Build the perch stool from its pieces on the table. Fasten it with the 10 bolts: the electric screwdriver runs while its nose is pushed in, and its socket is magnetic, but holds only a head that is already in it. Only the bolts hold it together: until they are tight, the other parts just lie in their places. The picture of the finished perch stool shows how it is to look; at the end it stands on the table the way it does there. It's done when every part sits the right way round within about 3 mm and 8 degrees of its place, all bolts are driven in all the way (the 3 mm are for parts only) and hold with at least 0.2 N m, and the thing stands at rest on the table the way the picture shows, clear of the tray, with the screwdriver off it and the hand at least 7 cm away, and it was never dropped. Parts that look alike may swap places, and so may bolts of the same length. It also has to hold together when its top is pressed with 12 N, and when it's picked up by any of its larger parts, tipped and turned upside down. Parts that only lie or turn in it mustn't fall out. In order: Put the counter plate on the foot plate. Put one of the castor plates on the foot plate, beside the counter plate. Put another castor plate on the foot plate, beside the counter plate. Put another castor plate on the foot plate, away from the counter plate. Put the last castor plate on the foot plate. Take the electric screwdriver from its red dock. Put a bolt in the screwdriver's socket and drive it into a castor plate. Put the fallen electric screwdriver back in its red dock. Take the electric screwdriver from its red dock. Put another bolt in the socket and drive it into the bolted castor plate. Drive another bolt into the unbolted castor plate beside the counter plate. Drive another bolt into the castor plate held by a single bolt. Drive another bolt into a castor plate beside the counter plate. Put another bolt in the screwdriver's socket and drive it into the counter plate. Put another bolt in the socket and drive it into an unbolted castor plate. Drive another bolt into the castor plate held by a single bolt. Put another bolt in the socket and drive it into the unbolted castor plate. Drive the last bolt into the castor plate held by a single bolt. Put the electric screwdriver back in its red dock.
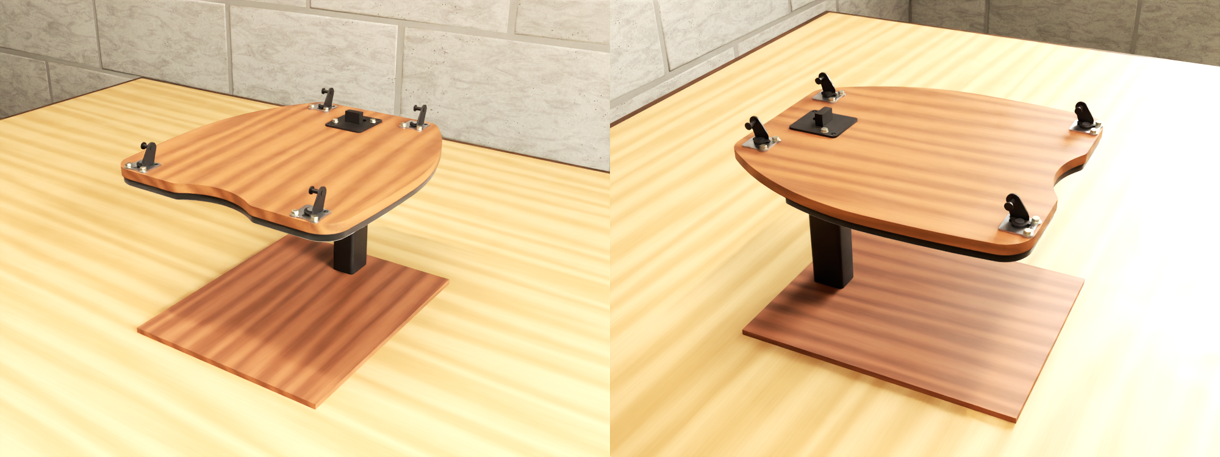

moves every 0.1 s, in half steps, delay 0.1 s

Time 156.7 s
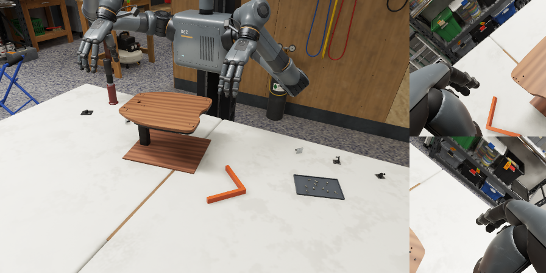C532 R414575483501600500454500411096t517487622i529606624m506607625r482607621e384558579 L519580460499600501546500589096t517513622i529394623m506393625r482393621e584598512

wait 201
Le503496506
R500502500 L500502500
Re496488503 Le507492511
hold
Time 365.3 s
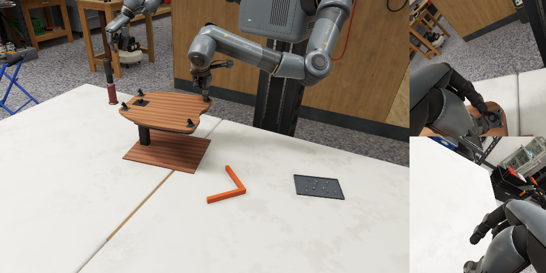C532 R406584561500600501418500443012t517526623i525567625m506544575r487540567e476490635 L498605494503600503508502400000t517465623i524442625m506456565r487458558e582570470

Lt500499500i500502500
Lt500501500i500499500
Lt500501500i500499500
Lt500502500i500498500
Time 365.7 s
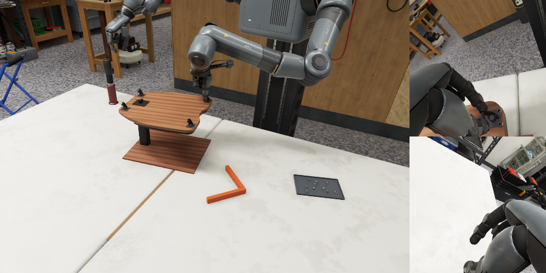C532 R406585561500600501418500443012t517526623i525567625m506544575r487540567e476490635 L498605494503600503508502400001t516466623i525440625m506456565r487458558e582570470

Lt500503500i500498500
Lt500506500i500494499m500500502r500500501
Lt501507500i501493499m500500505r500501505
Lt500506500m500500506r500502506
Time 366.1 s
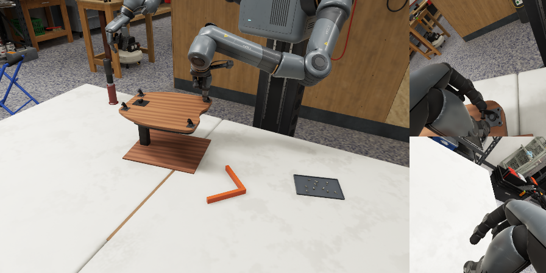C532 R406585560500600501418500443012t517526623i525567625m506544575r487540567e476490635 L498605494503600503508502400009t517471623i525435625m506456567r487458559e582570470

Li500497500m500500506r500501506
L502496500m500500505r500500504
L502488500t500501500
L500478502m500500502r500500502
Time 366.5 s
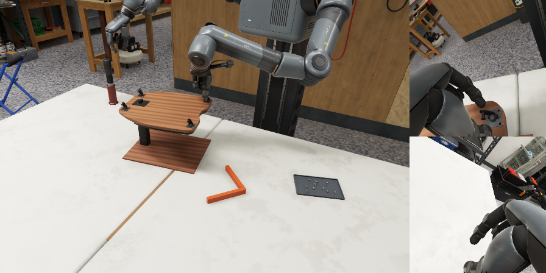C532 R406585560500600501418500443012t517526623i525567625m506544575r487540567e476490635 L498604494503600503508502400013t517474623i525432625m506456574r487459566e582570470

L494470501
L486468500
L484474500
L484482498
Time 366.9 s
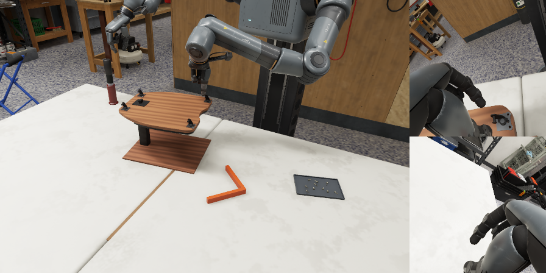C532 R406585560500600501418500443012t517526623i525567625m506544575r487540567e476490635 L496598494503600502508502400014t517474623i525432625m506456574r487460567e579568469

L490490499
hold
hold
hold
hold
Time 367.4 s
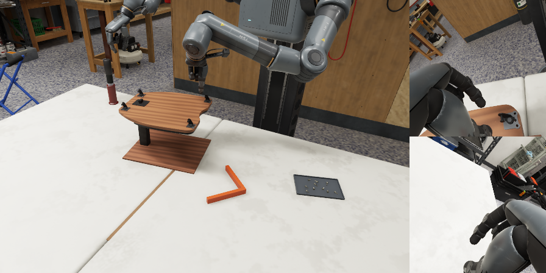C532 R406585560500600501418500443012t517526623i525567625m506544575r487540567e476490635 L495597494503600503508502400014t517474623i525432625m506456574r487460567e578567469

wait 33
Rt500498501i500503501m500500501
Rt500489502i501513502m500502513
Rt500476502i503527502m500518537
Rt500469500i503530500m500541547
Rt500471497i503526497m500553536
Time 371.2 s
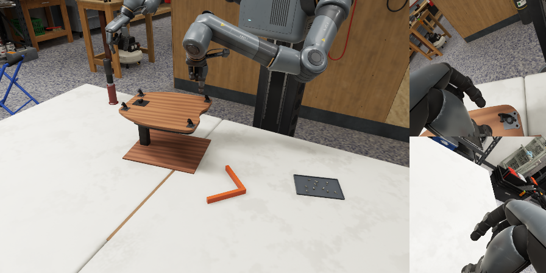C532 R406585560500600501418500443040t517511625i527586627m506550600r487540567e476490635 L495597494503600503508502400014t517474623i525432625m506456574r487460567e578567469

Ri502515496m500544514
Rm500528502
Rm500514499
Rm500507500
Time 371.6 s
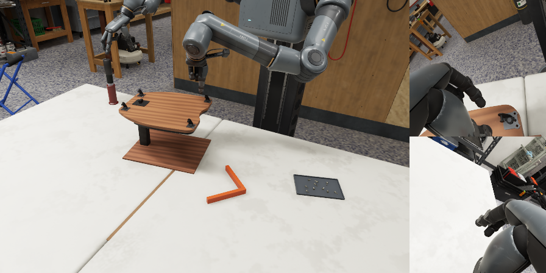C532 R406585560500600501418500443096t517488622i529603624m506603625r487540567e476490635 L495597494503600503508502400014t517474623i525432625m506456574r487460567e578567469

hold
hold
hold
Re501512508
Re500518514
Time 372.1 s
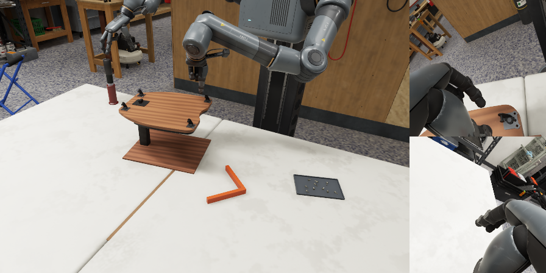C532 R406585561500600501418500443096t517488622i529603624m506607625r487540567e476491636 L495597494503600503508502400014t517474623i525432625m506456574r487460567e578567469

Re500518514
hold
Re501516510
hold
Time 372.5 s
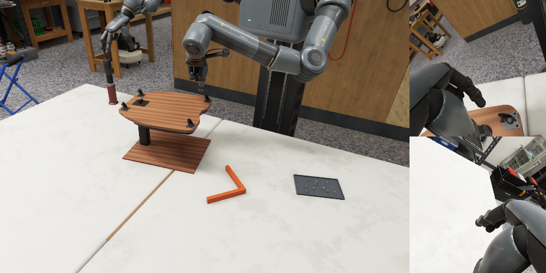C532 R406585561500600501418500443096t517488622i529603624m506607625r487540567e476495638 L495597494503600503508502400014t517474623i525432625m506456574r487460567e578567469

Re501516510
hold
Re501516510
hold
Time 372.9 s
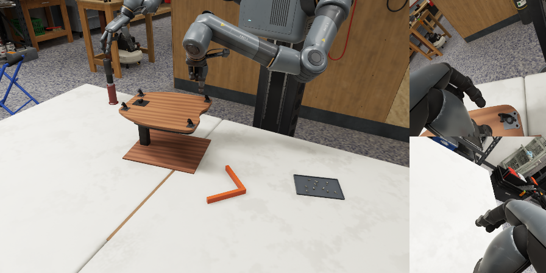C532 R406585561500600501418501443096t517488622i529603624m506607625r487540567e477498640 L495597494503600503508502400014t517474623i525432625m506456574r487460567e578567469

Re501518508
hold
Re503518508
Re503522510
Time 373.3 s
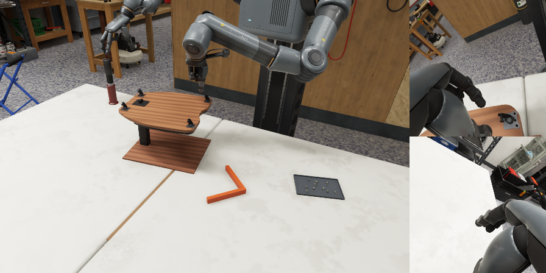C532 R406585561500600501418501443096t517488622i529603624m506607625r487540567e477501642 L495597494503600503508502400014t517474623i525432625m506456574r487460567e578567469

Re503520508
Re503518506
Re503522508
Re503524508
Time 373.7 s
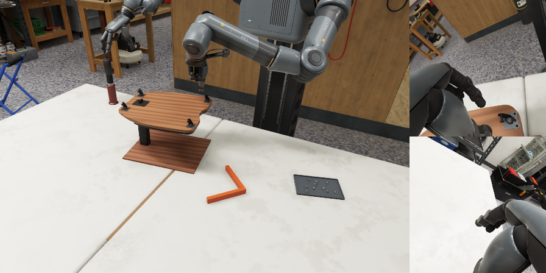C532 R406585561500600501418501443096t517488622i529603624m506607625r487540567e478506644 L495597494503600503508502400014t517474623i525432625m506456574r487460567e578567469

Re503526508
Re505532509
Re505532509
hold
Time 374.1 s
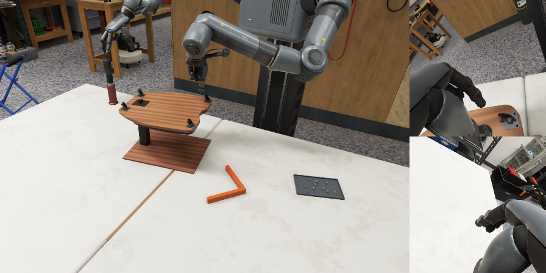C532 R406585561500600501418501443096t517488622i529603624m506607625r487540567e479513646 L495597494503600503508502400014t517474623i525432625m506456574r487460567e578566469

Re502510502
hold
hold
hold
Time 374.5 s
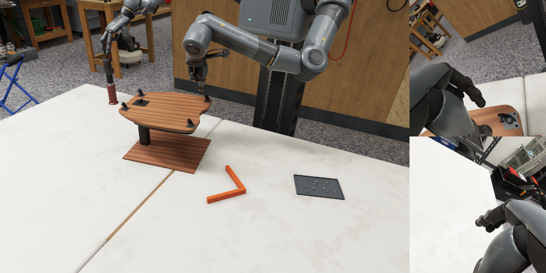C532 R406585560500600501418501443096t517488622i529603624m506607625r487540567e479514646 L495597494503600503508502400014t517474623i525432625m506456574r487460567e578566469

hold
Ri500501500m500499500
R495494505t500506502i500495500m500493500
R486488512500502500500t500511502i499490500m500488500e500488500
R473490525500506500500t500511501i499488500m500488500e498478498 Le500504498
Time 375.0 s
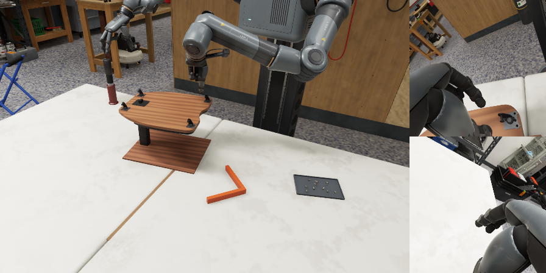C532 R405584562500600501418501443090t517492623i528598625m506601625r487540567e479513646 L495597494503600503508502400014t517474623i525432625m506456574r487460567e578566469

R457498539500510500500t500511500i500496500m500489500e497472494
R450508546500510500500t500502500i500496500m500495500e493478491
R442508547500510500500t500504500i500498500m500496500
R446512546500510500500t500505500i500496500m500498500e482474482
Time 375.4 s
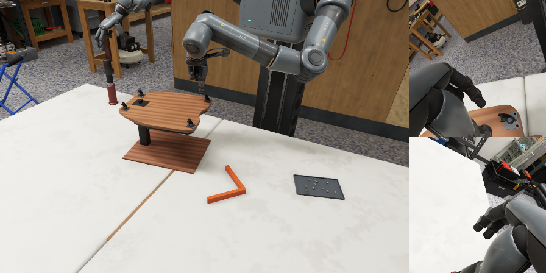C532 R394584571501600500414501450074t517501624i528591625m506591625r487540567e477508644 L495596494503600503508502400014t517474623i525432625m506456574r487460567e578566469

R457514539500510500500t501517500i499492500m500493499r500500498
R466512530502510502500t501528498i499486500m500487499r500500497
R473510525502508502500t500497500i500502500m500501500r500500501
R484504516500504500500r500500502e493490491
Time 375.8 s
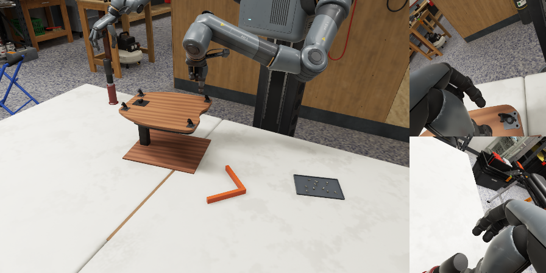C532 R385587578500600501410501456043t517521624i527581625m506582624r487540565e474505641 L495597494503600503508502400014t517474623i525432625m506456574r487460567e578566469

Rr500500502
hold
hold
hold
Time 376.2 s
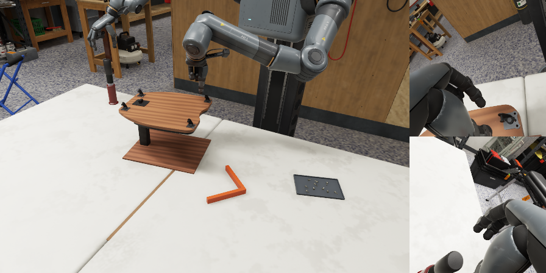C532 R385587579501600500410501456069t517504624i527590625m506590624r487540567e474504640 L495597494503600503508502400014t517474623i525432625m506456574r487460567e578566469

hold
hold
R500500500
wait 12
R500502500
R500516498500500502500
R500532498
R498544498498500502500
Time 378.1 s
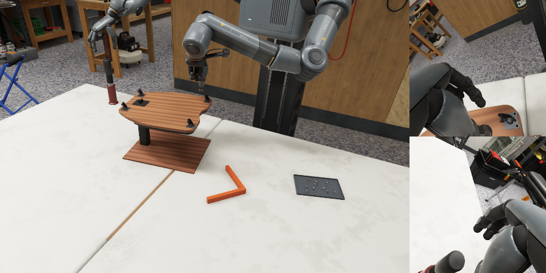C532 R385591579500600500410500456069t517504624i527590625m506590624r487540567e472504639 L495597494503600503508502400014t517474623i525432625m506456574r487460567e578566469

R498552498
R500556496498500502500
R502556496498500504500e479508477
R502554498
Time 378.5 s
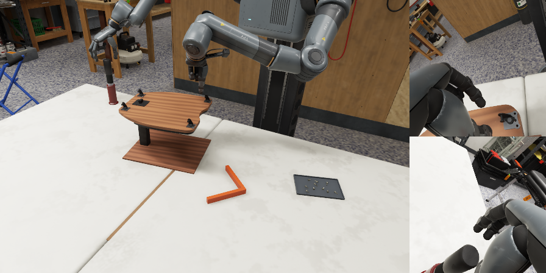C532 R384603578498600499410498456069t517504624i527590625m506590624r487540567e467504633 L495597494503600503508502400014t517474623i525432625m506456574r487460567e578566469

R502552500e480520481
R502546500498500502500
R502542500
R502530500498500502500
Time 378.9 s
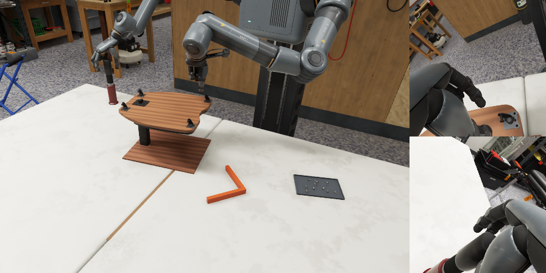C532 R384613578496600499410496456069t517504624i527590625m506590624r487540567e464509630 L495597494503600503508502400014t517474623i525432625m506456574r487460567e578567469

R502522500
R502510502
hold
hold
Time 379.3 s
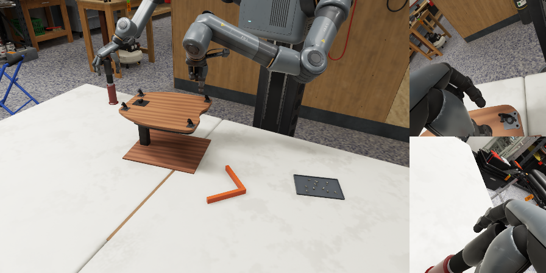C532 R384616578496600498410495456069t517504624i527590625m506590624r487540567e463512630 L495597494503600503508502400014t517474623i525432625m506456574r487460567e578567469

hold
hold
R500500500
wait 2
R502504500
R504510502
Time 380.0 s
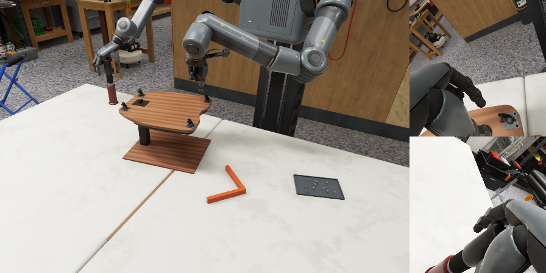C532 R384617578496600498410495456069t517504624i527590625m506590624r487540567e463512630 L495597494503600503508502400014t517474623i525432625m506456574r487460567e578567469

R503512504
R502510502
hold
hold
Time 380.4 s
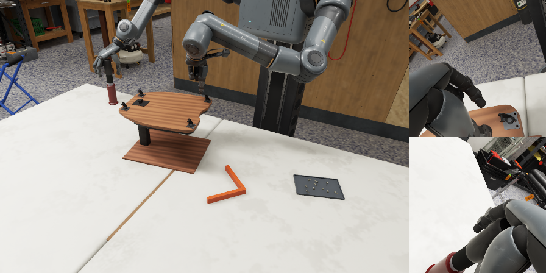C532 R385619579496600498410495456069t517504624i527590625m506590624r487540567e463514631 L495597494503600503508502400014t517474623i525432625m506456574r487460567e578567469

Rt500499500m500499500
Rt500505500i499495500m500494500
Rt500510500i499489500m500488500
Rt500510500i499489500m500488500
Rt500510500i499489500m500488500
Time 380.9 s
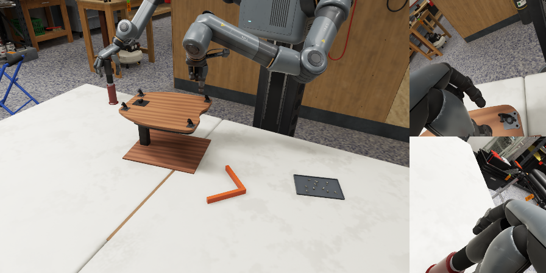C532 R385619579496600498410495456052t517511624i527581625m506580625r487540567e463513631 L495597494503600503508502400014t517474623i525432625m506456574r487460567e578567469

Rt500509500i499488500m500488500
Rt500509500i499493500m500495500
Rt500509500i499494500m500495500
Rt500503499i500496499m500497499
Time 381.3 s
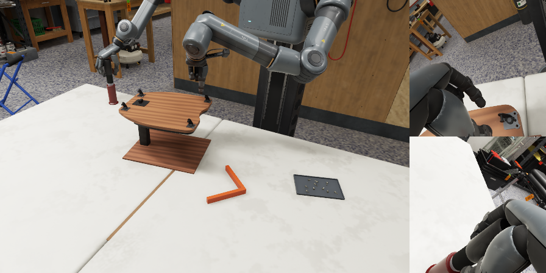C532 R385619579496600498410495456033t517521624i526571625m506570625r487540567e463513631 L495597494503600503508502400014t517474623i525432625m506456574r487460567e578567469

Rt501515496i499489497m500490497r500500498
Rt503527491i499484496m500485495r500500497
Rt503529489i499483495m500484494r500500497
Rt502520494i499487497m500491497r500500497
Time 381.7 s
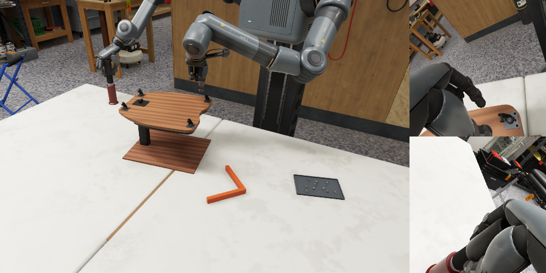C532 R385619579496600498410495456021t517527622i525566624m506563623r487540564e463514631 L495597494503600503508502400014t517474623i525432625m506456574r487460567e578567469

Rt501516496i499489497m500493498r500500497
Rt501510498i499492498m500496499r500500497
Rt501505499i500495499m500498500r500500497
Rt501502499i500496499m500499500r500500497
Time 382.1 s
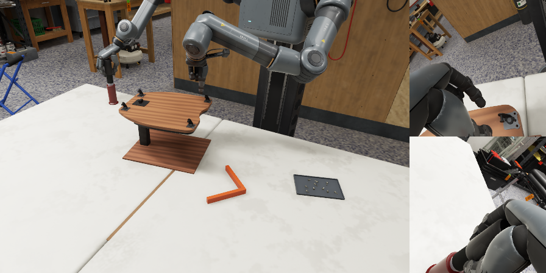C532 R385619579496600498410495456022t517526623i525566624m506563623r487540561e463513631 L495597494503600503508502400014t517474623i525432625m506456574r487460567e578567469

R500502500t500501500i500497500m500500501
R500504500t500501500i500498500m500501500r500501499
R502506500t500499500r500501501
R502508500m500501500r500501502
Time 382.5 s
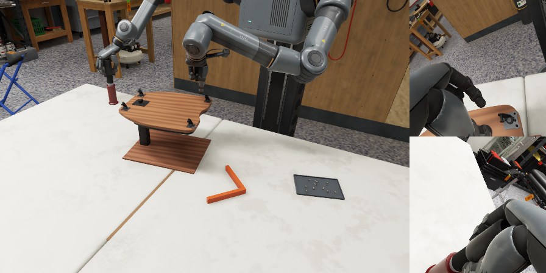C532 R385619578496600498410495456024t517524623i525566625m506564624r487541559e463514631 L495597494503600503508502400014t517474623i525432625m506456574r487460567e578567469

R500508500t500499500i500499499r500500503
R500508500r500500503
R500508500t500499500r500500503
R502508500t500503500i500499500m500499500
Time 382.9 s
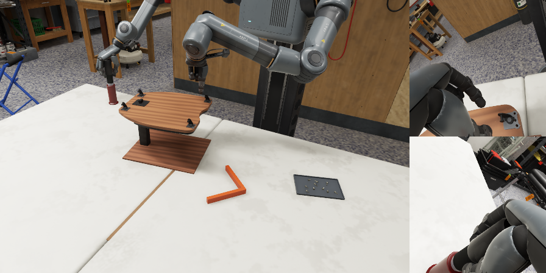C532 R384620578495600498410495456026t517523623i525566624m506565624r487541562e463515631 L495597494503600503508502400014t517474623i525432625m506456574r487460567e578567469

R502498500t501507499i500497500m500497499r500500499
R500498500500500500500i500496500r500500497
Rt500507499i499494499m500496499
Rr500500497
